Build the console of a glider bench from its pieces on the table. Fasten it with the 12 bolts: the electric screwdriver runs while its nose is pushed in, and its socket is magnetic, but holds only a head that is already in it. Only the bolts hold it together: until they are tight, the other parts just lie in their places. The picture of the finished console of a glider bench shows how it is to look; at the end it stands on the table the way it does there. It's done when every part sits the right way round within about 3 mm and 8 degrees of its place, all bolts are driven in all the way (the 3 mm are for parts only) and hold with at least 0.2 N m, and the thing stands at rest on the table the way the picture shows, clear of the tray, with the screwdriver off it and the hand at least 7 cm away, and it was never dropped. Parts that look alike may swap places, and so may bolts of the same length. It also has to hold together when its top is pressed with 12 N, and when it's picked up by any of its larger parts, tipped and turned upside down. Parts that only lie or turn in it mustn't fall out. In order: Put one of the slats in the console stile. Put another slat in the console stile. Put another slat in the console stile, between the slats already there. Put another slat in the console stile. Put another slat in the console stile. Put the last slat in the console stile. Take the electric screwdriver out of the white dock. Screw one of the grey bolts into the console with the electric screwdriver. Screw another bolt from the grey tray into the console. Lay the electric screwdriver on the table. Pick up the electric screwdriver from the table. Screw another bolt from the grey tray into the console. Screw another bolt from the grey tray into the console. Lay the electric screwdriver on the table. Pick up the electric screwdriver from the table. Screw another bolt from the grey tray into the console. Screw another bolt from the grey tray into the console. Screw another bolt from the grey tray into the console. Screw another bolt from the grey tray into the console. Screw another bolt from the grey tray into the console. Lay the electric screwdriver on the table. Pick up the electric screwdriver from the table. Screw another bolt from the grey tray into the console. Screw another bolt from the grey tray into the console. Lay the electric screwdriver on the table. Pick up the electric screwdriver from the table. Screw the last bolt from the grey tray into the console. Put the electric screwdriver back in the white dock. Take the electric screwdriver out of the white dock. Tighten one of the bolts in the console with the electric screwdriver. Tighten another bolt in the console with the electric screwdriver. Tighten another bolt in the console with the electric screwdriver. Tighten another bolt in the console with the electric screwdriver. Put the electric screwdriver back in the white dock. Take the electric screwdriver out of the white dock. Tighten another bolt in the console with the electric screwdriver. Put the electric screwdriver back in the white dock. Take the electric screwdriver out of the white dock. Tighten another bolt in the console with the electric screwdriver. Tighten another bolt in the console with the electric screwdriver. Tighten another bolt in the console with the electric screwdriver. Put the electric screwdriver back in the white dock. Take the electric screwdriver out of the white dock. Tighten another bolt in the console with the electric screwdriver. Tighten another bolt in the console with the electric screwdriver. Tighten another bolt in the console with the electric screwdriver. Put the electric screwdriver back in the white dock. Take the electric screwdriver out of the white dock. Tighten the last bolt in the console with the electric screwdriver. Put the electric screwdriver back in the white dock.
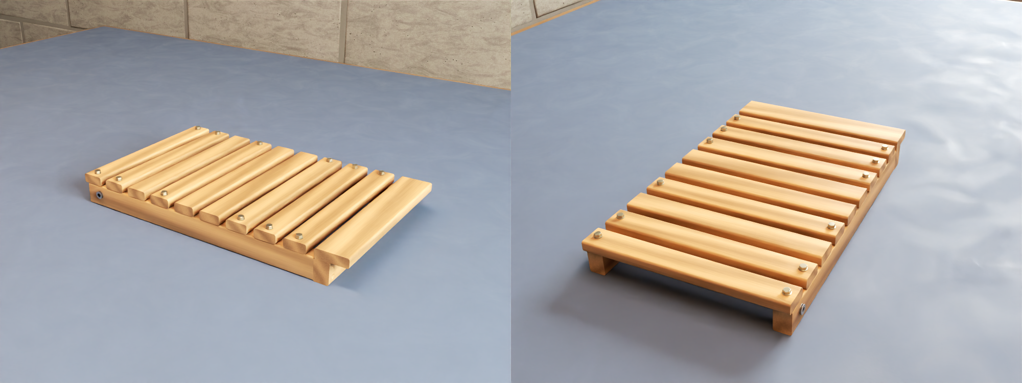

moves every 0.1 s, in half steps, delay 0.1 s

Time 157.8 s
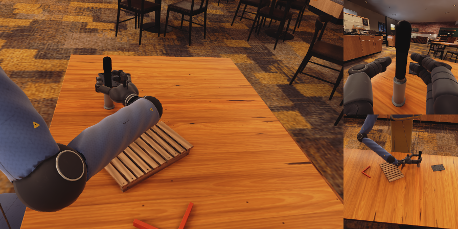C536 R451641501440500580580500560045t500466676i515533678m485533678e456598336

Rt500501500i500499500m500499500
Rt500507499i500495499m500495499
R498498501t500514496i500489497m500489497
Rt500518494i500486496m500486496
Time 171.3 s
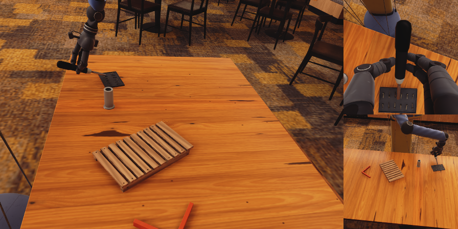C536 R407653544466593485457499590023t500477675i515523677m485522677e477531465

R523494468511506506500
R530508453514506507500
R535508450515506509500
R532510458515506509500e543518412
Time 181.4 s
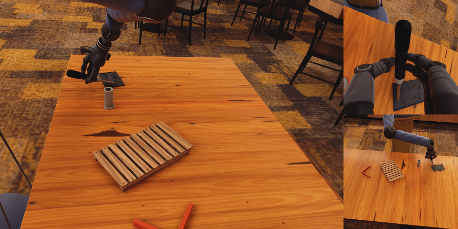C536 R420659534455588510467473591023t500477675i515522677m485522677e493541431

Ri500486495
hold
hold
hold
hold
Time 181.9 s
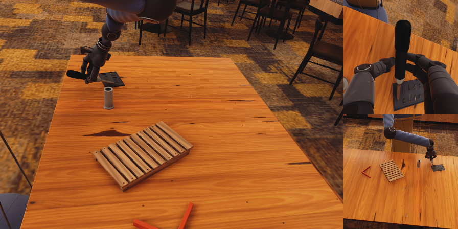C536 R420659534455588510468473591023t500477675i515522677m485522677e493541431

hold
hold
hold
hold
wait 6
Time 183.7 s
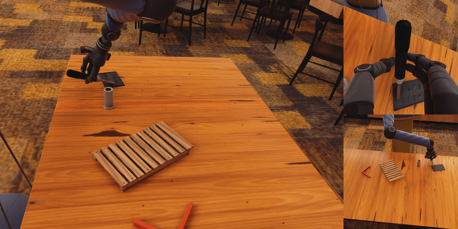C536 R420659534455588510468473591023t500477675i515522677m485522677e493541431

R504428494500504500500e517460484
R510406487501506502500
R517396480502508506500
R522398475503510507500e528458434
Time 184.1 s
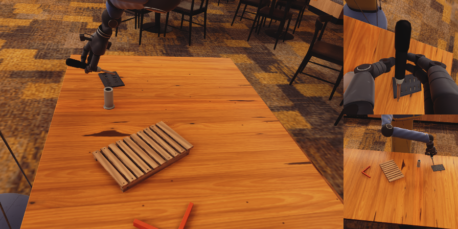C536 R423639531454588513472471592023t500477675i515522677m485522677e498531422

R533418464505516511500
R545442453506522515500e525494381
R554464442508524518500
R554478442509524520500
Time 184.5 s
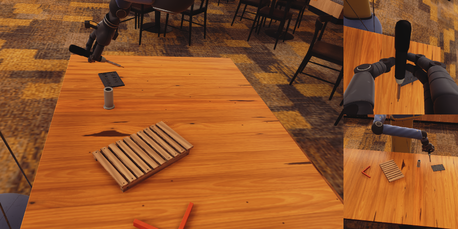C536 R432626522449582525489465593023t500477675i515522677m485522677e503528398

R552484443507522521500e502520371
R551482446507522521500
R551482446507522521500
R552482443505522522500
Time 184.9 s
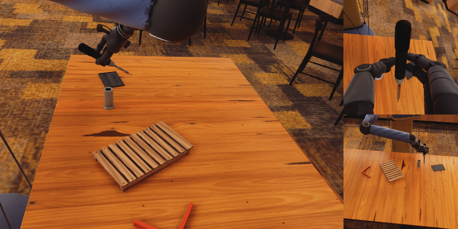C536 R444622509442572539511460591023t500477675i515522677m485522677e502532370

R552480443506520524500e481510393
R553480445506520524500
R553480447506520524500
R553480445504518524500
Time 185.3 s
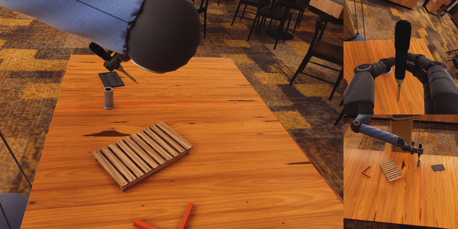C536 R455618499438561549530460587023t500477675i515522677m485522677e499534353

R553478445505518526500e474504420
R550480444505516526500
R552480443505516526500i500486496
R552480443505514528500
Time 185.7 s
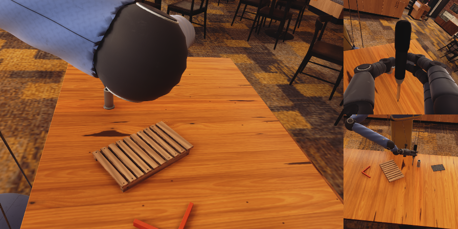C536 R468613485435545561550466579022t500477675i515522677m485522677e491535331

R552484443504514529500
R553486445504512529500
R553488445504512529500i500486495e479508461
R551488446504510529500
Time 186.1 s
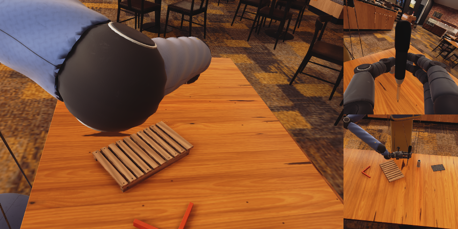C536 R481610472433529568564476573023t500477675i515522677m485522677e486537320

R550490444504510529500
R551492446504508529500
R549506447504508531500
R548524449504506531500
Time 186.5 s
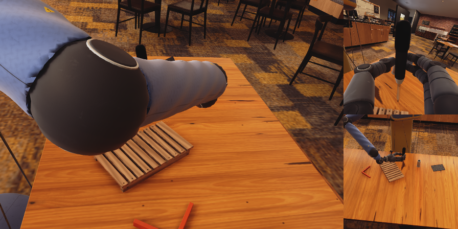C536 R493609460433512573573490568022t500477675i515522677m485522677e481541314

R538550458504504524500
R527568471503502518500
R512564486500502511500
R501544497500502504500
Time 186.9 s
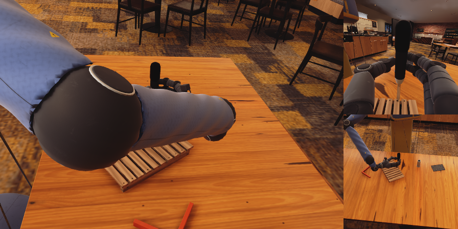C536 R500621452434501575575499566022t500477675i515522677m485522677e480548317

R496522502
R494504502
R494496502
hold
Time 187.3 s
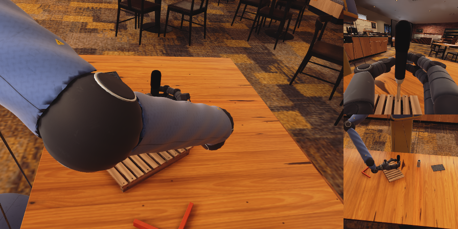C536 R500625452434500575575500566022t500477675i515522677m485522677e480551319

hold
hold
hold
hold
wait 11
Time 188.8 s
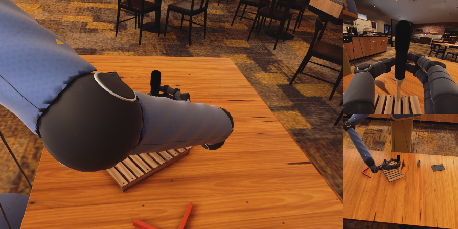C536 R500625452434500575575500566022t500477675i515522677m485522677e480551320

hold
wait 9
R494496501e506492508
R481498502
R468502501
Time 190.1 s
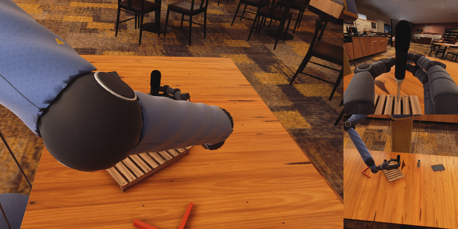C536 R499625452434500575575500566022t500477675i515522677m485522677e480550319

R454504500
R454504500
R467506499
R478508499500498500500
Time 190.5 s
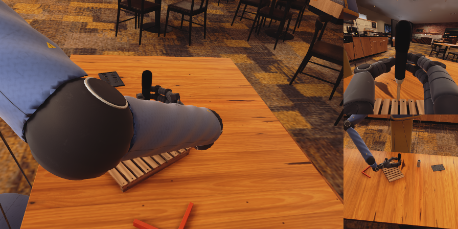C536 R492627452434500575575500566022t500477675i515522677m485522677e478552316

hold
hold
R498496501
hold
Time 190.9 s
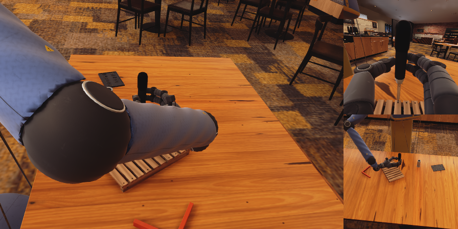C536 R489628452433500575575500567022t500477675i515522677m485522677e477553316

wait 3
R498500501
R498504501
R496504500
R496502500
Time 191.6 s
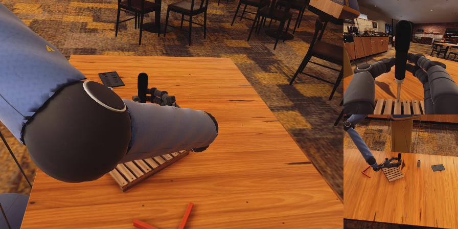C536 R489629452433500575575500567022t500477675i515522677m485522677e478553317

R498500501
hold
hold
hold
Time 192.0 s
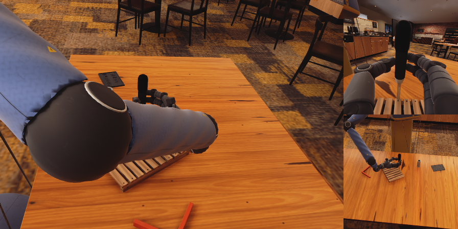C536 R489630452433500575575500567022t500477675i515522677m485522677e478553317

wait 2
R496498502
R496502502
R496506500
R496506500
R496504502
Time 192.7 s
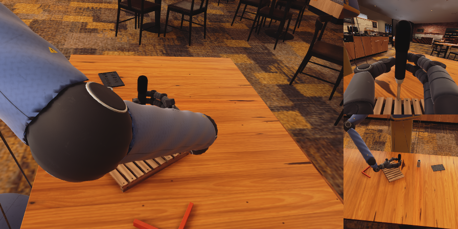C536 R489632452433500575575500567022t500477675i515522677m485522677e478554318

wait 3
Rt500521491
hold
R498498501
R503496501
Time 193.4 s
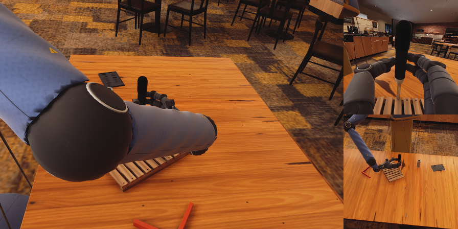C536 R489632452433500575575500567022t500477675i515522677m485522677e478554318

R506496504
R504494505
R498494501
R489494494
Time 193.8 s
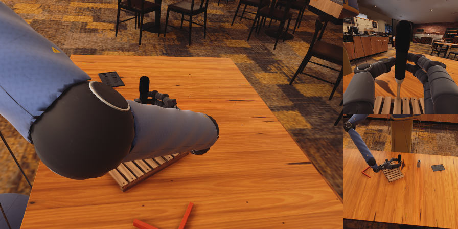C536 R490632452433500575575500567022t500477675i515522677m485522677e478554319

R483494490
hold
hold
R503496507
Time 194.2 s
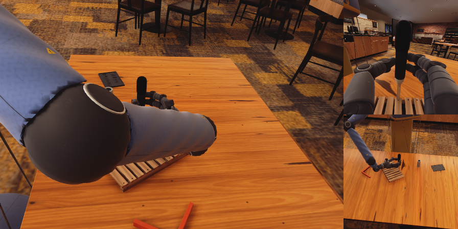C536 R489632451433500575575500567022t500477675i515522677m485522677e477554317

R510496513
R507494510
hold
R489496494
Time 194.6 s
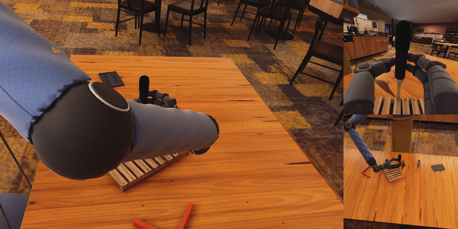C536 R490632453433500575575500567022t500477675i515522677m485522677e478554319

R483496490
R486494493
hold
R503496507
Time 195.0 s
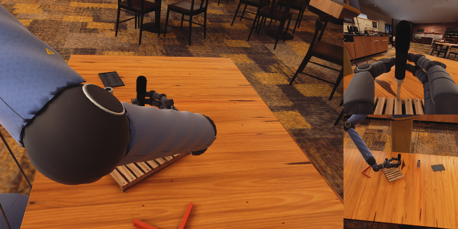C536 R488631451433500575575500567022t500477675i515522677m485522677e477554317

R510498513
R507496510
hold
R490494496
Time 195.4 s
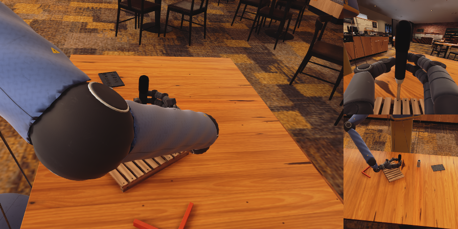C536 R490632453433500575575500567022t500477675i515522677m485522677e478554318

R483494490
R486496493
hold
R501496502
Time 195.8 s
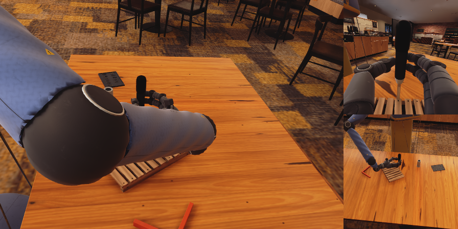C536 R488631452433500575575500567022t500477675i515522677m485522677e477554317

R506496504
hold
hold
R498494501
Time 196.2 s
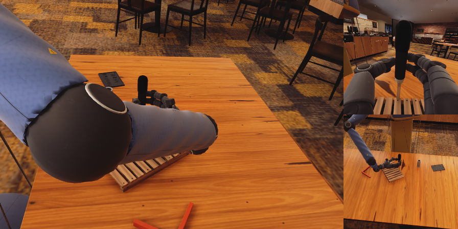C536 R489631452433500575575500567022t500477675i515522677m485522677e477554317

hold
Re470582517
hold
R492498497
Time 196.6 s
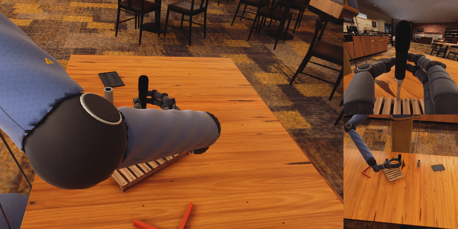C536 R490632453434501575575500566022t500477675i515522677m485522677e476558318

R495500498
R496506502
R496508502
R496508502
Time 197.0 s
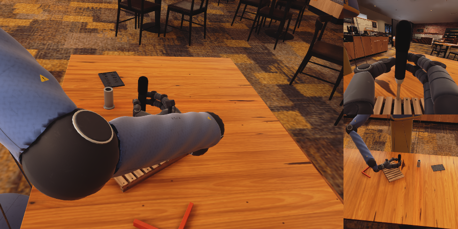C536 R489633452434500575575500566022t500477675i515522677m485522677e473565320

hold
R497504499
hold
Rt500520492
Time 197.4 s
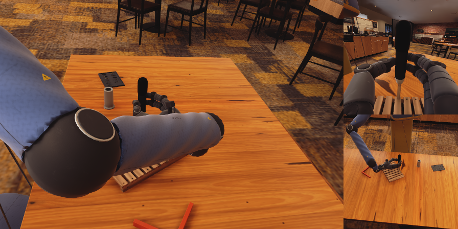C536 R489633452433500574574500567022t500478675i515523678m485523677e474565320

hold
Rt500518493i500483493m500483493
Ri500482494m500482493
Ri500484495m500484494
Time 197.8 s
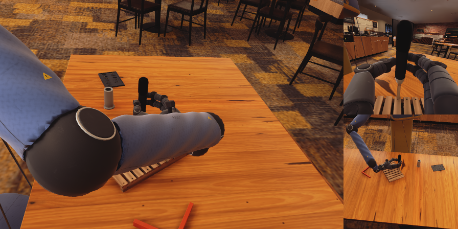C536 R489633452433500574574500567022t500478675i515523677m485522677e474565320

hold
Ri500485495
hold
hold
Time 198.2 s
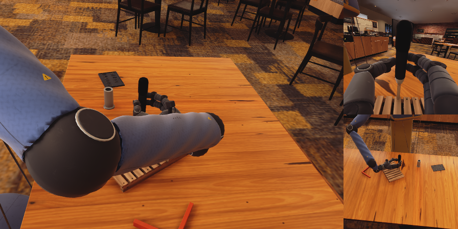C536 R489633452433500575575500567022t500478675i515523677m485522677e474565320

hold
hold
hold
hold
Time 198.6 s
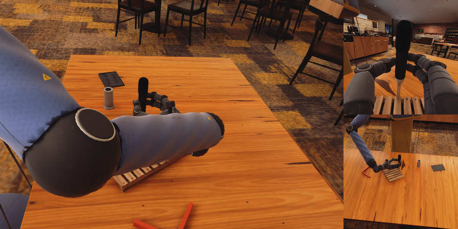C536 R489633452433500575575500567022t500478675i515523677m485522677e474565320

hold
hold
R491498504496500495500
R485494511490500491500
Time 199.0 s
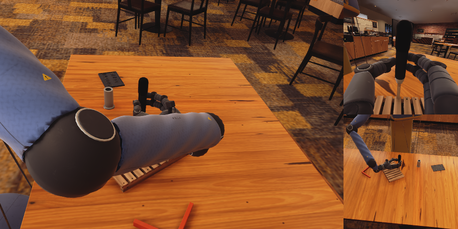C536 R489633452433500575575500567022t500478675i515523677m485522677e474565320

R480494515486500487500
R479496518485502485500
R480498519482502484500
R480498519482500484500
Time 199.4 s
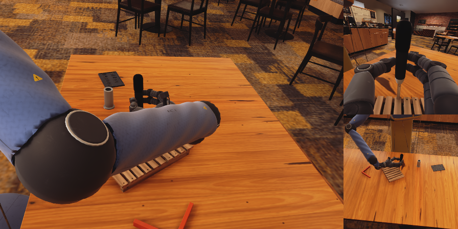C536 R485633457435517574575500566022t500478675i515523677m485523677e472563316

R481498521483500486500
R481500521483500486500
R480502519482500484500
R478500520482500484500
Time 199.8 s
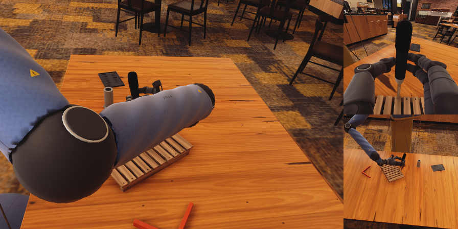C536 R482634461437534570575500566022t500478675i515523677m485523677e473560315

R480494519483500486500
R484486518486500487500
R488484512492500491500
R493490505
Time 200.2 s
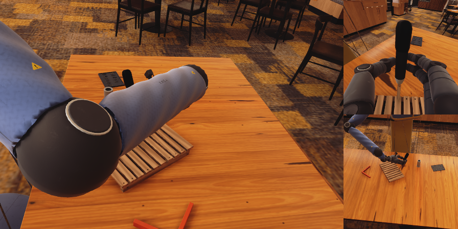C536 R479634464441546567575500566022t500478675i515523677m485523677e475558315

hold
hold
hold
hold
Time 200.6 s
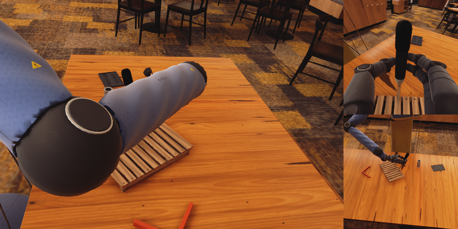C536 R479633464441546566575500566022t500478675i515523677m485523677e475558315

hold
hold
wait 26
R496478502
R493456505499500498500
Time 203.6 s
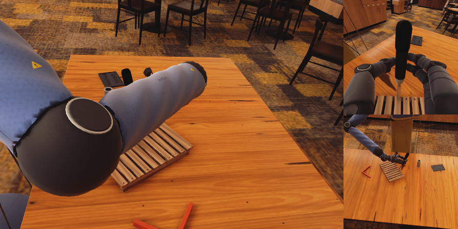C536 R478633464441546566575500566022t500478675i515523677m485523677e475558315

R483432516499496494500e512472497
R469416530502492488500
R454434555501486482500
R438468574502480475500
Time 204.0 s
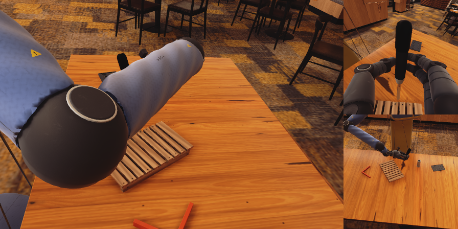C536 R472618471442551563570493571022t500478675i515523677m485522677e478553317

R431494584503478472500
R428506581501476471500e533516584
R428510581502476473500
R430510580502474473500
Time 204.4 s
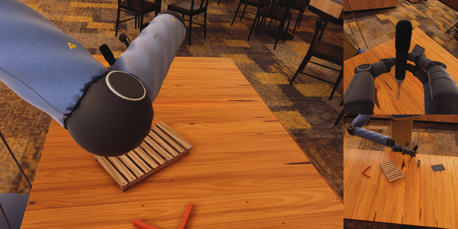C536 R457619489443562554554479582022t500478675i515523677m485522677e485558336

R431514577502474475500e529512603
R433512577503474477500
R434512574501474478500
R435512571500476478500
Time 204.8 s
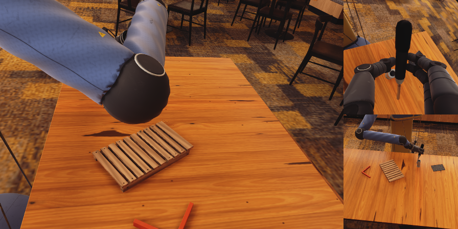C536 R445623504445570545534470589022t500478675i515523677m485522677e490560354

R437512570500476480500
R437512570500474480500e511498617
R438512570501474482500
R441510571501474482500
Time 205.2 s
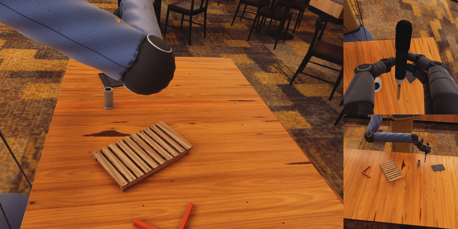C536 R430628521448579534509466594022t500478675i515523677m485522677e493562387

R441510571500474485500
R442510568500474485500e491484621
R443516566498474486500
R445524565499476487500
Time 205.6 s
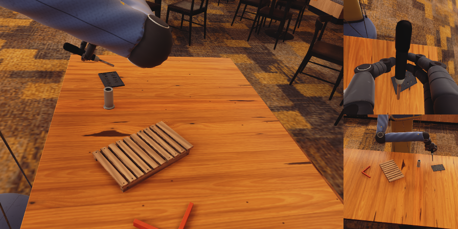C536 R417632536451584523486467593022t500478675i515523677m485522677e490559414

R453548553500480489500
R466574536501484491500
R475586524500488496500m500484494
R484586518500492496500e474530531
